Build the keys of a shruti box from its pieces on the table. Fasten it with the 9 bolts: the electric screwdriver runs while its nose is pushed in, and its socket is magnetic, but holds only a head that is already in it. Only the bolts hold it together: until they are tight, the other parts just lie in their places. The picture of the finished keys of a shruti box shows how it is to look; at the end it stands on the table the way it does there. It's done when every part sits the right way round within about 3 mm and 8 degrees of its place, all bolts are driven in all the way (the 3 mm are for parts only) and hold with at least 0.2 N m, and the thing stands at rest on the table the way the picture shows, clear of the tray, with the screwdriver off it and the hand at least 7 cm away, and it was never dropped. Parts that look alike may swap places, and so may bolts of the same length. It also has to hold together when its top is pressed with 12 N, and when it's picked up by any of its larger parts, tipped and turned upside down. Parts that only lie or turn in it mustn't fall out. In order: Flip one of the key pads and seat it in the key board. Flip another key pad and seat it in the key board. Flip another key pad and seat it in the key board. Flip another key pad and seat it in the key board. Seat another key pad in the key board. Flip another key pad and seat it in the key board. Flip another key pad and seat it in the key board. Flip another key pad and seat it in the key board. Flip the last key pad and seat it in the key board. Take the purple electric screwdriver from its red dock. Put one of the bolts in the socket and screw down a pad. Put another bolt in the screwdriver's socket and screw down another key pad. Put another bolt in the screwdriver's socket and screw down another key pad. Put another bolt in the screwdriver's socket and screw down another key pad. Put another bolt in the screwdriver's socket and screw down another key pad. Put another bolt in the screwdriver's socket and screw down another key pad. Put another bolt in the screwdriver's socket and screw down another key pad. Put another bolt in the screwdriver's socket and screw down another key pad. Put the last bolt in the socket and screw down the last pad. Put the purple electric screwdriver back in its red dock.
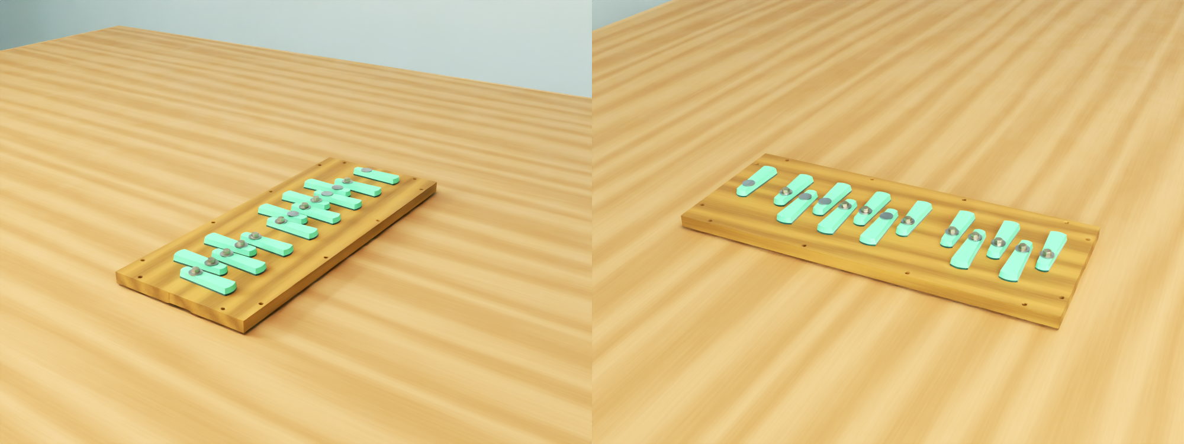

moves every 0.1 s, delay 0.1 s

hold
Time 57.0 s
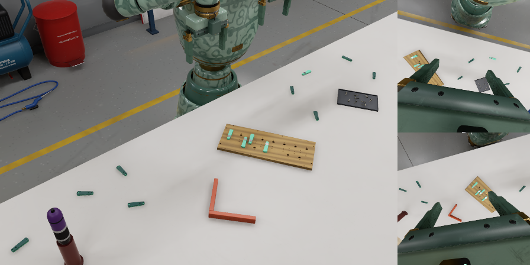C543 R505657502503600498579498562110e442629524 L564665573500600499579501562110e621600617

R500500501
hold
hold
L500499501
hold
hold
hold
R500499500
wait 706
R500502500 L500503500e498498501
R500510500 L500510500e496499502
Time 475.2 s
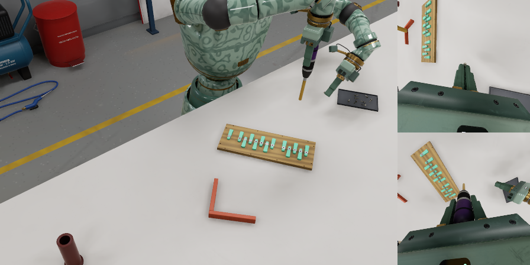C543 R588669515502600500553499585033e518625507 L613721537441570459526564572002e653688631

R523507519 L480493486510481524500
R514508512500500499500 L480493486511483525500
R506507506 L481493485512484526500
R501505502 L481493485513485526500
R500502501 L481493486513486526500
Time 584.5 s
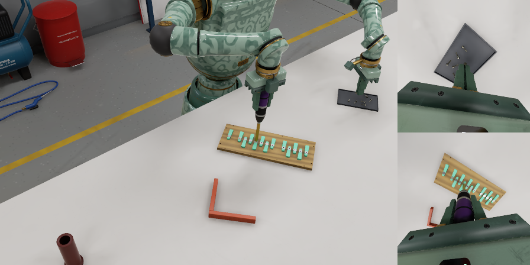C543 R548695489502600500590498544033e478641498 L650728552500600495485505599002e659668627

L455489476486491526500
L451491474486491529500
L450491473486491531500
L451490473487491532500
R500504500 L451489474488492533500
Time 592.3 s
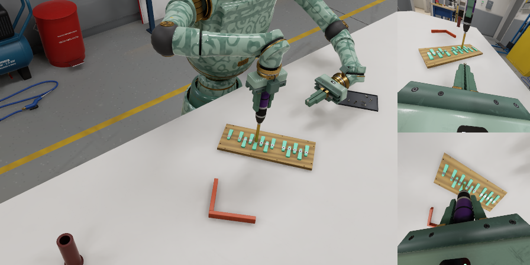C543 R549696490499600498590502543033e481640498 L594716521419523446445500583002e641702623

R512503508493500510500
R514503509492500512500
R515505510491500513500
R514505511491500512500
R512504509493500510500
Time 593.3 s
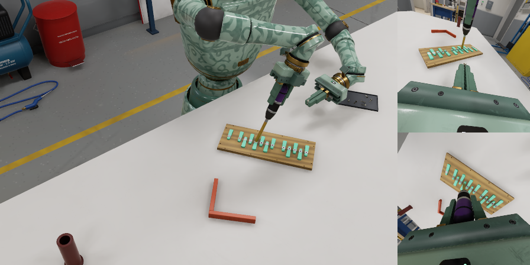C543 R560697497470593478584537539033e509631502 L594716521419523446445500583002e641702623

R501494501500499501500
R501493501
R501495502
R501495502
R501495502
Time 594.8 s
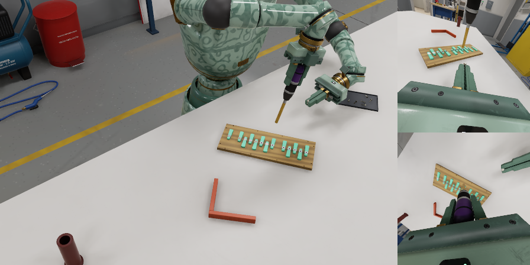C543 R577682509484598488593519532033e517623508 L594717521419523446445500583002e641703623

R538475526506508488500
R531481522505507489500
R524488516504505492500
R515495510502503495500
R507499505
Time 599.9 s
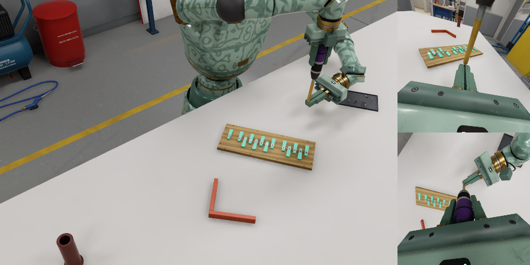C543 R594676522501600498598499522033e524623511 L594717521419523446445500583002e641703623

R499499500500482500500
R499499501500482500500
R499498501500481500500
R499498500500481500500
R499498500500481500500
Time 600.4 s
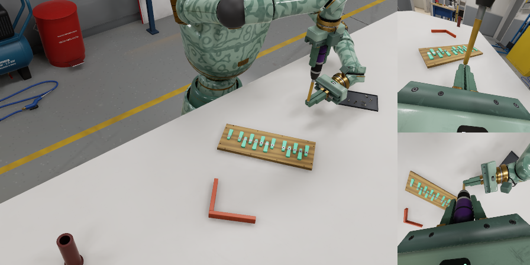C543 R594676522502600499583499556033e524627510 L594717521419523446445500583002e641703623

R499499500500487500500
R499499501500499500500
R499499501500506500500
R500499501500505500500
hold
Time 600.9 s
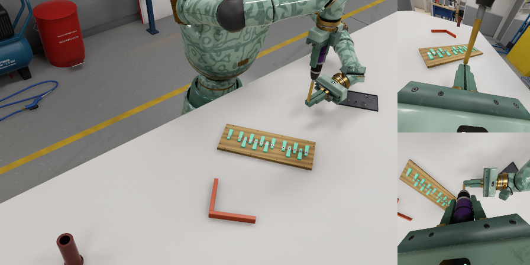C543 R594677522502600499578498563033e524628509 L594717521419523446445500583002e641703623

hold
R499499500
hold
hold
hold
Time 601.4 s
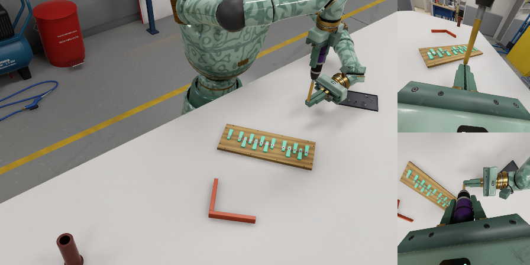C543 R594677521502600500578498563033e524628509 L594717521419523446445500583002e641703623

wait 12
R499498501500496500500
R499498501500489500500
R499499500500483500500
R499499500500481500500
R499499500500481500500
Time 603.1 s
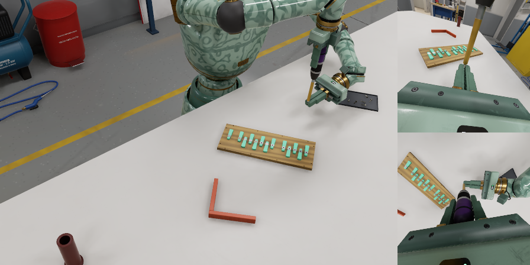C543 R594677521503600501563498578033e524630508 L594717521419523446445500583002e641703623

R499499501500481500500
R499499501500480500500
R499499501500480500500
R499499500500487500500
R500499501500499500500
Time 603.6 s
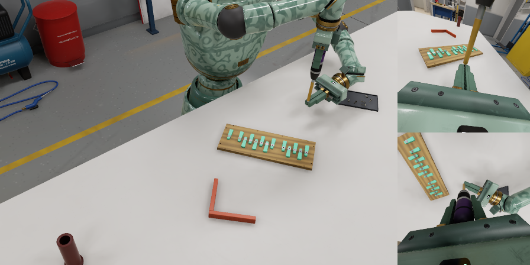C543 R594677521503600501534498594033e525633508 L594717521419523446445500583002e641703623

R500499501500506500500
hold
R499499500
hold
hold
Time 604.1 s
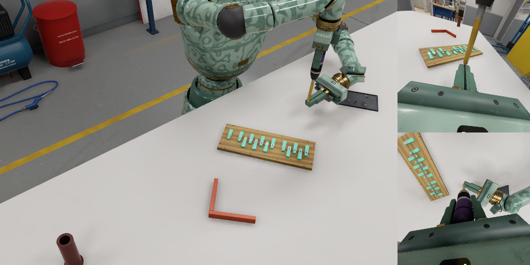C543 R594677521503600502539497592033e525633508 L594717521419523446445500583002e641703623

hold
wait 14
R499499501500496500500
R499498501500488500500e502508499
R499498501500483500500
R500499500500481500500
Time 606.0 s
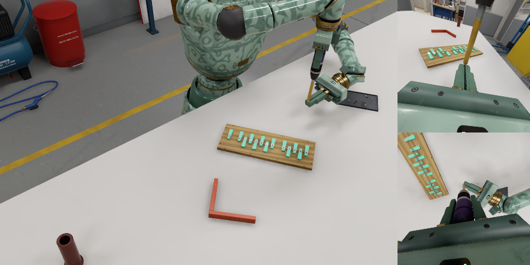C543 R594676521503600502529497596033e525635507 L594716521419523446445500583002e641702623

R500500500500481500500
R500499500500481500500
R499498500500480500500
R499498500500480500500
R500499501500488500500
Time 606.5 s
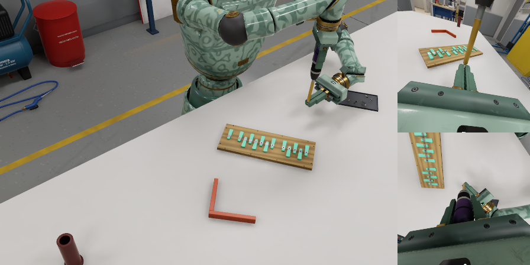C543 R595676520502600503493497600033e526639507 L594717521419523446445500583002e641702623

R501499501500500500500
R500499501500506500500
hold
R499499501500502499500
hold
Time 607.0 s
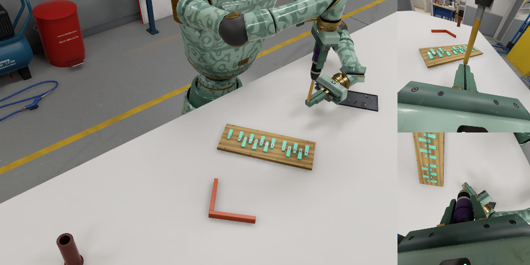C543 R595677520502600503491497600033e526638507 L594717521419523446445500583002e641702623

hold
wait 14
R500497501
R500494501
R500490501
R500489500500503500500
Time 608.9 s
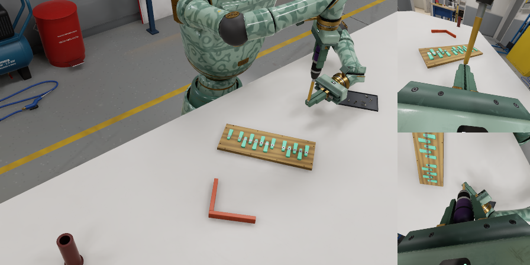C543 R595675520503600503492497600033e526637507 L594716521419523446445500583002e641702623

R500491500499509500500
R500495500499517500500
R500496499500524500500
R500497499500528500500e498492501
R500498499500530500500
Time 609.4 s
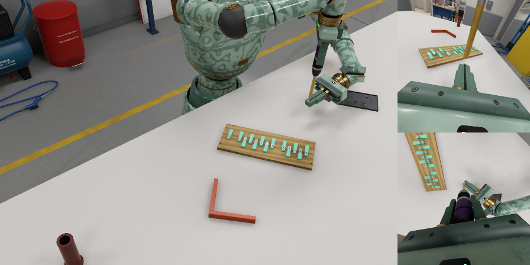C543 R595673520503600502525498597033e526632508 L594716521419523446445500583002e641703623

R500499500500531501500
R499497500500532500500
R498498501500532500500
R499498500500531500500
R500499500500530500500
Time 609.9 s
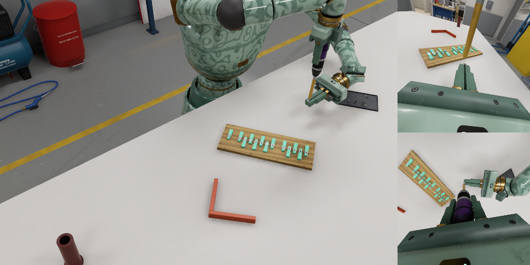C543 R594673520503600500575498567033e524626510 L594717521419523446445500583002e641703623

R500499501500529500500
R499498501500524500500
R499498501500517500500
R499498501500509500500
hold
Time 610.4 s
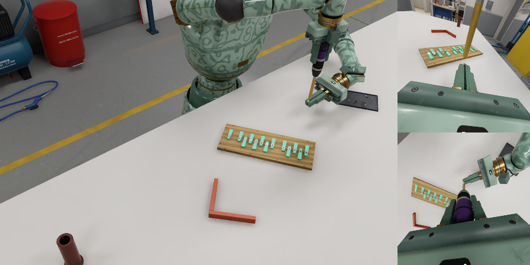C543 R594673521502600499594498534033e524622512 L594717521419523446445500583002e641703623

hold
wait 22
R500500501
R499501501
R499504502
R499505503
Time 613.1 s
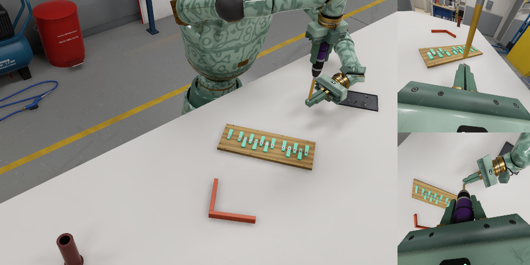C543 R594673521502600499594498534033e524622511 L594717521419523446445500583002e641703623

R499505503
R499504502
R499502501
R499501501
hold
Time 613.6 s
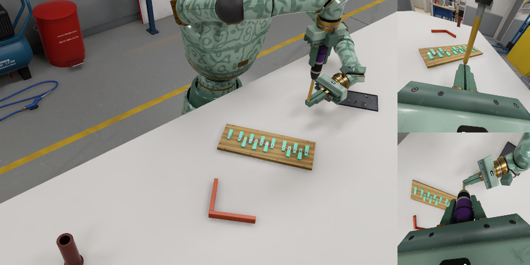C543 R594676521502600499594498534033e523623511 L594717521419523446445500583002e641703623

R500499501
R500499500500496500500
R500499500500490500500
R500499500500487500500
R499499500500486500500
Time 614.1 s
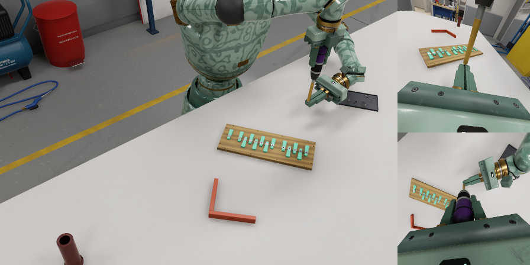C543 R594677521502600500590498543033e524625510 L594717521419523446445500583002e641703623

R499499500500486499500
R499498501499486499500
R499498501499493500500
R500498501499503500500
R500498500500507500500
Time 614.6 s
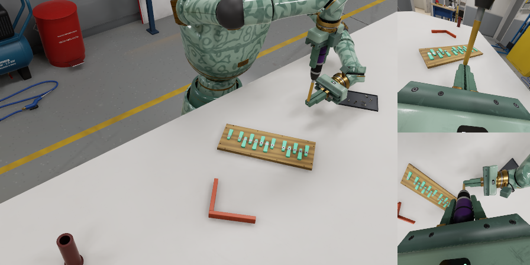C543 R594677521503600500581498559033e524626510 L594716521419523446445500583002e641703623

R499499500
hold
hold
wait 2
R500498500499500500500
hold
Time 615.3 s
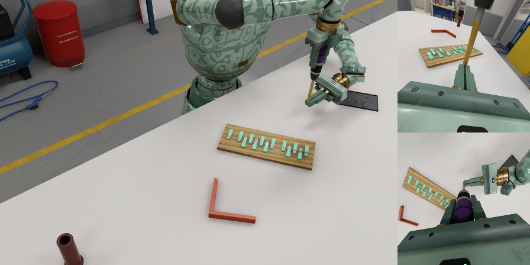C543 R594677521502600500584498555033e524626510 L594717521419523446445500583002e641703623

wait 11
R500498501
R500497501
hold
hold
hold
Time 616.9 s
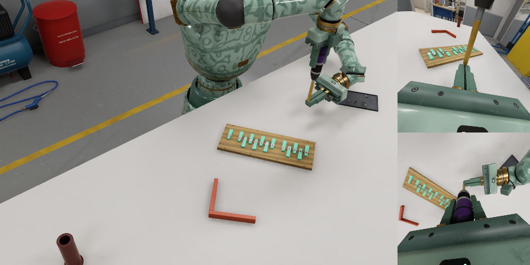C543 R594677521502600500584498555033e524626510 L594716521419523446445500583002e641703623

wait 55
L499500501500500500515
L499500501500500500508
hold
hold
R499498501 L501498500
R499495501 L502498502
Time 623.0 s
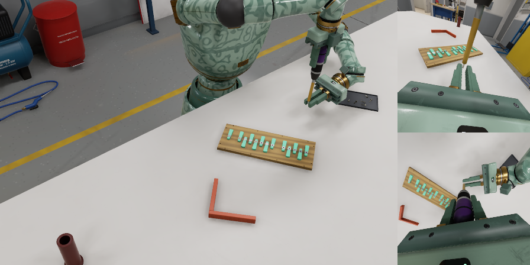C543 R594676521503600500584498555033e524626510 L594717521419523446445500583010e641703624

R498492500 L505498504499500499500
R496489497500501500500 L510497507498501497500
R491489493500503500500 L515497509496502493500
R482494487500505500500e482500492 L519498509492504487500
R473500481500508500500 L521500509488506481503e508488505
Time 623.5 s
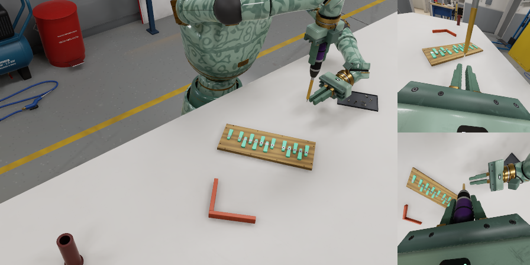C543 R591673519503600500585498552033e522624510 L600716524420526447447508584010e643702626

R466506474500510500500 L521502508485509477503
R461509471500511500500 L521501509483511474495
R458514468500512501500e459514485 L521505510484513473500
R459513467500512501500 L523503509484514474500e508488501
R460512468500512501500 L524504509485515474500
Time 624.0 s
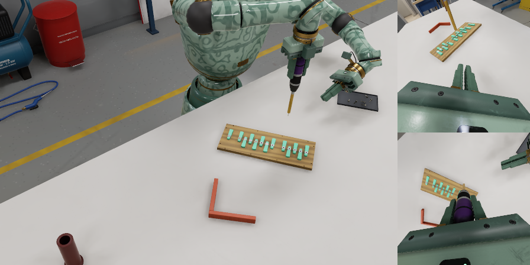C543 R571679502502600499595498533033e499628501 L612718529427549452480553583006e649696628

R460509471500512500500 L522501510485516474500
R464514474500511500500 L522504510487518475500
R471515477500509500500 L523502508487519476500
R479516485500506501500 L523502509488520476500
R487513492500503501500 L523501510489521476500
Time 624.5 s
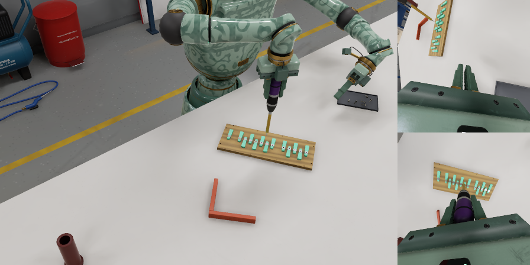C543 R554687489502600499599498515033e483634499 L624720535439568459535569564006e652690628

R494509497 L523501509490522477500
R498506500 L523502509491523478500
L524502510492524478500
L524502510493525479500
L524501510494526480500
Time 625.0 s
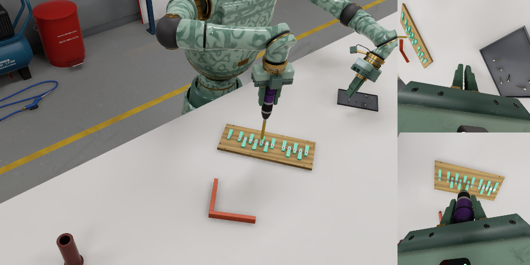C543 R552690489501600499599499515033e482636499 L637721540455584469581553527006e653685627

L523501510496527480500
L524501510497527481500
L524502509497528482500
L524501509498529482500
L524500510500529483500
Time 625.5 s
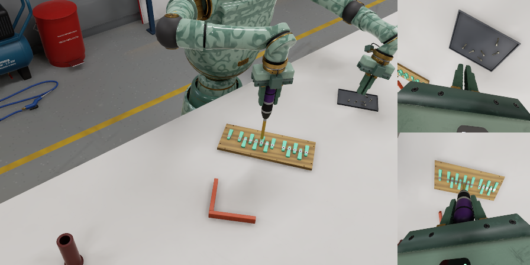C543 R552690488501600499599499515033e482636499 L651722545474595482595522477006e654682625

L524501510502529484500
L522502509502527485500
L519506508502523488500
L514510507502518491500
L509514505502511495500
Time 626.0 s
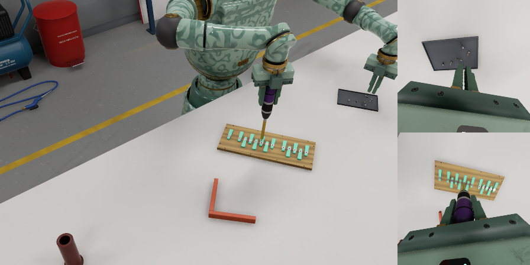C543 R552690489501600499599499515033e482636499 L662725550491599493578503438006e654681623

L504514503501505497500
L501511502
L500507501
L500503500500500500500
hold
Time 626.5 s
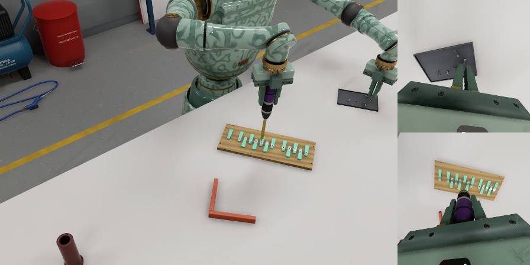C543 R552690489501600499599499515033e482636499 L663731550493600495575502434006e653683623

hold
hold
hold
hold
hold
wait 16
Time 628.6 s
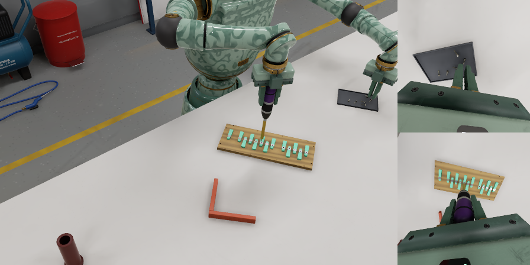C543 R552690488501600499599499515033e482636499 L663731550493600495575502434006e653683623

hold
hold
hold
hold
hold
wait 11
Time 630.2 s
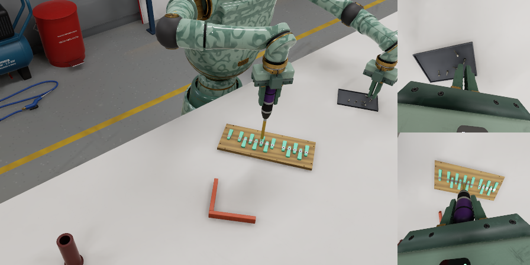C543 R552690488501600499599499515033e482636499 L663731550493600495575502434006e653683623

hold
hold
hold
hold
hold
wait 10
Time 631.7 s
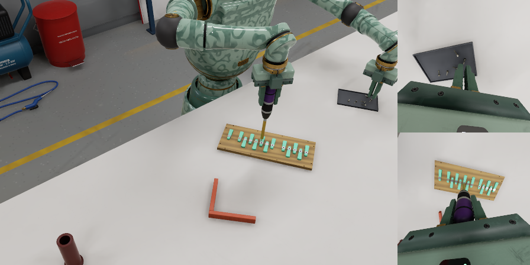C543 R552690488501600499599499515033e482636499 L663731550493600495575502434006e653683623

hold
hold
hold
hold
hold
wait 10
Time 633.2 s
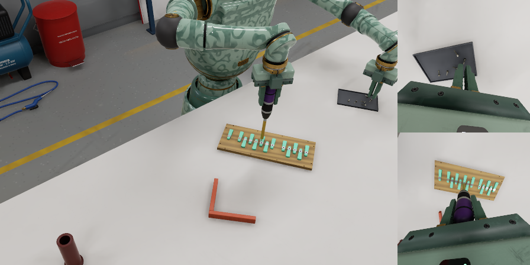C543 R552690488501600499599499515033e482636499 L663731550493600495575502434006e653683623

hold
hold
hold
hold
hold
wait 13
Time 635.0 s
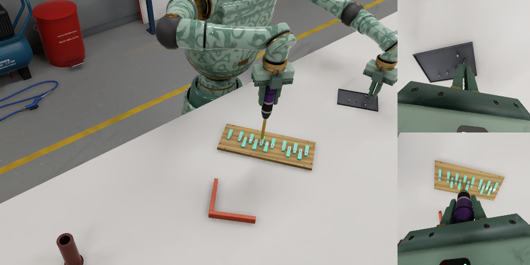C543 R552690488501600499599499515033e482636499 L663731550493600495575502434006e653683623

hold
hold
hold
hold
hold
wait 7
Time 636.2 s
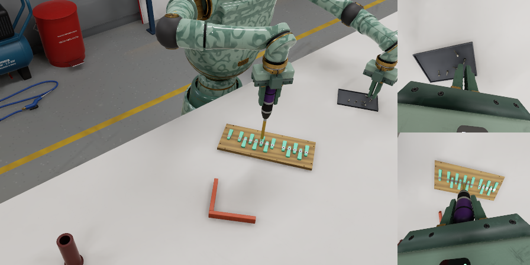C543 R552690488501600499599499515033e482636499 L663731550493600495575502434006e653683623

hold
R500499500
R500500500 L499501501
R500501501 L499504501
R500501501 L499508500
R500501501 L499510500e496509500
L499509500
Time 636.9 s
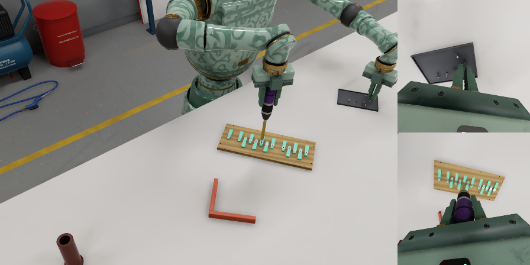C543 R552691488501600499599499515033e482636499 L663733550493600495575502434006e652684623

R499500501 L500507500
R499500501 L500505500
R499501501 L500503501
R500501501 L500502501
hold
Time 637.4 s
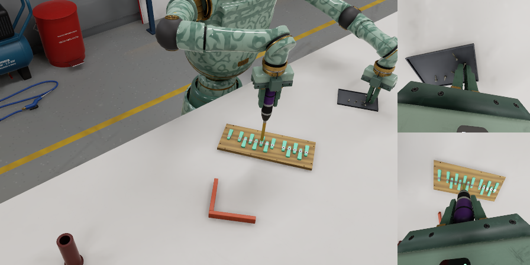C543 R552693488501600499599499515033e482637499 L663737550493600495575502434006e651687623

hold
L500500501500500500494
hold
hold
hold
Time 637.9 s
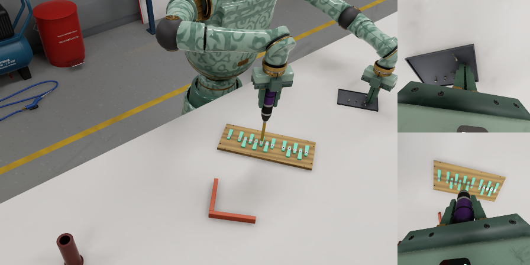C543 R552693489501600499599499515033e482637498 L663737550493600495575502434002e651687623

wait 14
R500499501
R500501501
R500502501
R500502500
R500502500
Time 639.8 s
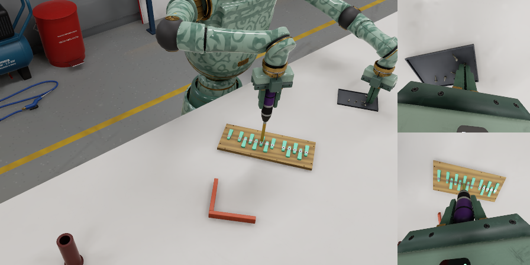C543 R552694489501600499599499515033e482637498 L663737550493600495575502434002e651687623

hold
hold
hold
hold
hold
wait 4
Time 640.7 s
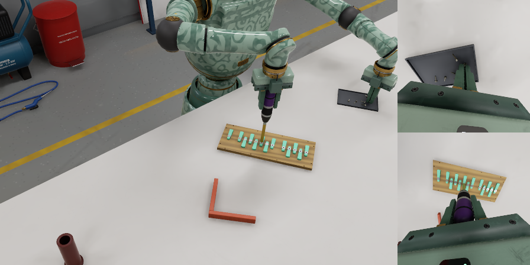C543 R553694489501600499599499515033e482638498 L663737550493600495575502434002e651687623

hold
hold
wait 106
R500501500
R500502500
R500503501
